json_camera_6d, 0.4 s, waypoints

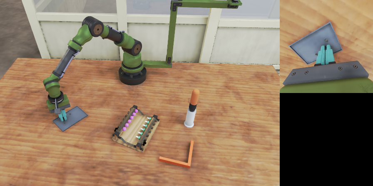R -386 122 1149, 0 74 67, -88 32 -35, 6. Camera 884, 0 -74 -68
{"arm": {"position": [-0.386, 0.122, 1.149], "rotation": [0.476, 0.590, -0.652, -0.879, 0.323, -0.350], "gripper": 0.006}}

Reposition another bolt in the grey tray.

{"arm": {"position": [-0.379, 0.121, 1.151], "rotation": [0.245, 0.652, -0.718, -0.969, 0.167, -0.179], "gripper": 0.000}}
